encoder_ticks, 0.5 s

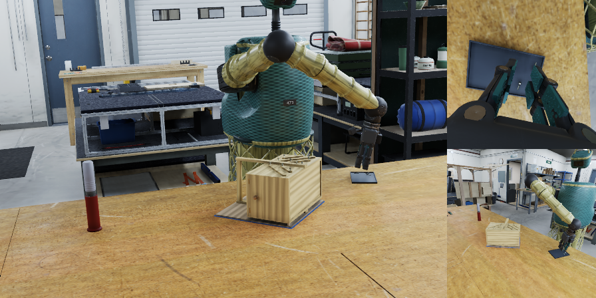R joints 109 0 60 107 -70 -67 35, 522 178 54, -10 -19 -98, -87 50 -1, 27. Torso joints 602. Base. Camera 2424 -894 626, -94 25 -22, 26 96 -5
3283,2043,2728,3260,1247,1290,2444,27,602,0,0,2048

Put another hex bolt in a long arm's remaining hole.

3277,2031,2722,3253,1253,1293,2459,27,602,0,0,2048
